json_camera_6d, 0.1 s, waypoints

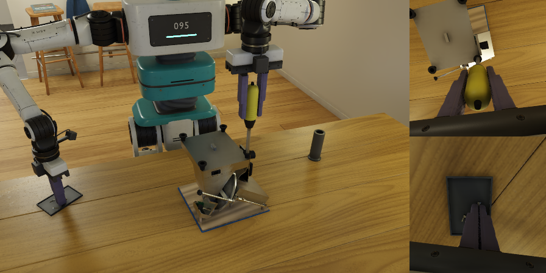R -446 196 1070, 0 85 53, 71 38 -59, 1. L 118 -64 895, 0 85 53, 95 -16 26, 34. Base. Camera 753, 0 -85 -53
{"right": {"position": [-0.446, 0.196, 1.070], "rotation": [0.702, -0.378, 0.604, 0.713, 0.376, -0.592], "gripper": 0.001}, "left": {"position": [0.118, -0.064, 0.895], "rotation": [-0.307, -0.499, 0.810, 0.952, -0.164, 0.259], "gripper": 0.034}, "base": [0.000, 0.000, 0.000]}

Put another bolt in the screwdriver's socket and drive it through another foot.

{"right": {"position": [-0.445, 0.198, 1.070], "rotation": [0.713, -0.374, 0.593, 0.701, 0.382, -0.602], "gripper": 0.000}, "left": {"position": [0.118, -0.058, 0.898], "rotation": [-0.313, -0.502, 0.806, 0.950, -0.166, 0.265], "gripper": 0.024}, "base": [0.000, 0.000, 0.000]}
